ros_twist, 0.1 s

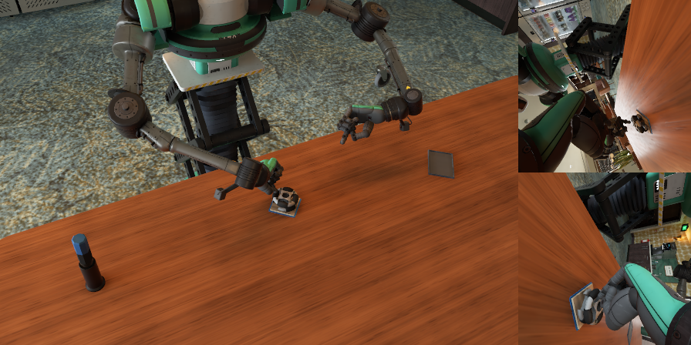R 443 -8 819, 17 52 -84, -97 26 -4, 0, tips 21 44 80, 17 47 124, 6 43 74, -10 40 66, -22 38 60. L 422 220 904, 33 -85 -40, 94 33 7, 0, tips 21 -44 81, 17 -47 124, 7 -44 74, -10 -40 66, -23 -39 60. Base. Camera 1259 -472 1810, -64 32 -70, 44 90 2

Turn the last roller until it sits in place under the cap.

right_twist: {linear: {x: 0.003, y: 0.003, z: 0.019}, angular: {x: 0.00, y: 0.00, z: 0.00}}
right_gripper: {position: 0.000}
right_thumb: {thumb_x: 0.000, thumb_y: 0.000, thumb_z: 0.000}
right_index: {index_x: 0.000, index_y: 0.000, index_z: 0.000}
right_middle: {middle_x: 0.000, middle_y: 0.000, middle_z: 0.000}
right_ring: {ring_x: 0.000, ring_y: 0.000, ring_z: 0.000}
right_little: {little_x: 0.000, little_y: 0.000, little_z: 0.000}
left_twist: {linear: {x: 0.000, y: 0.000, z: 0.000}, angular: {x: 0.00, y: 0.00, z: 0.00}}
left_gripper: {position: 0.000}
left_thumb: {thumb_x: 0.000, thumb_y: 0.000, thumb_z: 0.000}
left_index: {index_x: 0.000, index_y: 0.000, index_z: 0.000}
left_middle: {middle_x: 0.000, middle_y: 0.000, middle_z: 0.000}
left_ring: {ring_x: 0.000, ring_y: 0.000, ring_z: 0.000}
left_little: {little_x: 0.000, little_y: 0.000, little_z: 0.000}
cmd_vel: {linear: {x: 0.000, y: 0.000}, angular: {z: 0.00}}
